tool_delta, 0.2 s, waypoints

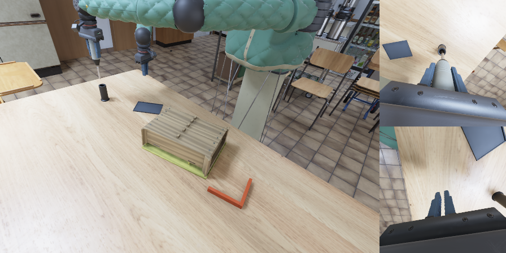R -223 499 1098, 0 100 0, -47 0 -88, 9. L -438 360 963, -1 100 -1, -88 0 47, 37. Base. Camera 621, 6 63 78, 100 -9 0

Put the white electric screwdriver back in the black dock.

R500500500500500500501 L500499502500501500490 B500500500
